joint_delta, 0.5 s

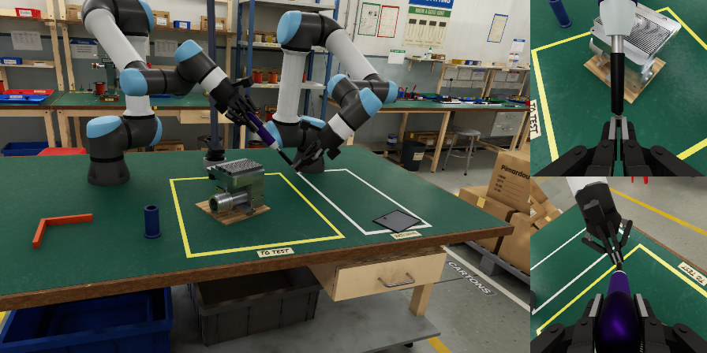R joints 26 -4 122 158 62 -10, 429 30 303, 31 67 -68, 76 -60 -25, 34. L joints -3 7 111 97 55 56, 493 170 183, -27 -58 -77, -91 42 0, 3. Camera 1445 -292 544, -88 32 -36, 32 95 7

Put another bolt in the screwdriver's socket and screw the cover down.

R507518498521503507467 L500499499499500500498
